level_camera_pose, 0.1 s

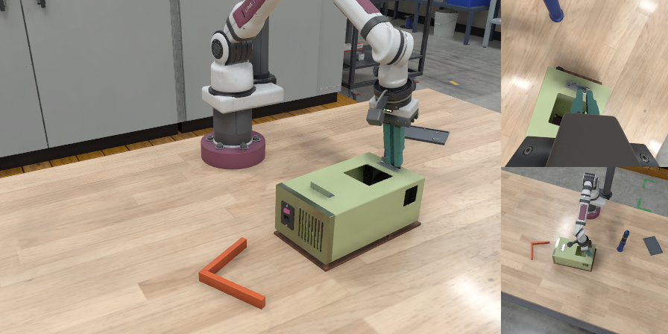R 285 441 937, 18 96 21, 76 0 -65, 6. Camera 583, 0 44 90, 100 0 0
R571610484518596521576500435006

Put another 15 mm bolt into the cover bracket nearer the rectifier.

R571611484519597517572498430000
